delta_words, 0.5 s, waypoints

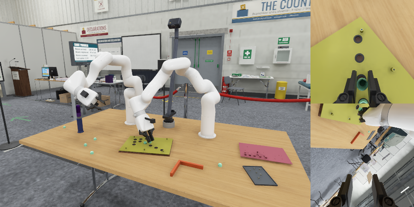R -337 260 1089, 83 40 -39, 55 -71 44, 34. L -41 480 1097, 38 83 -41, -73 0 -69, 18. Camera 547, 0 23 97, 100 1 0

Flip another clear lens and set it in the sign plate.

R right 1 tipaway 0 L right 1 down 7 tipaway 0 close 9
